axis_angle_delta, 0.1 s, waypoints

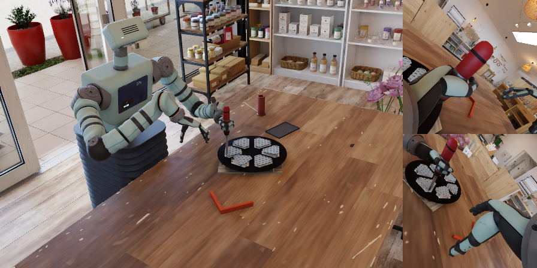R 541 -100 217, 1 0 -100, 82 57 1, 81, tips 13 -11 103, 18 87 105, 3 89 105. L 553 66 190, 17 -98 1, -98 -17 9, 0, tips 29 -53 87, 17 -30 58, 4 -30 57. Base. Camera 1442 -1170 1007, -55 68 -48, 80 60 -7

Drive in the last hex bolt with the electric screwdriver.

right position: 0.0 0.0 -0.1; thumb: 0.0 0.0 0.0; index: 0.0 0.1 -0.1; middle: 0.0 0.0 0.0
left position: 0.0 0.1 -0.7; rotation: -0.97 0.24 0.00 0.4; thumb: -0.1 -0.2 -0.1; index: 0.1 -0.8 -1.1; middle: 0.0 -0.9 -0.9
base: 0.0 0.0 0.0
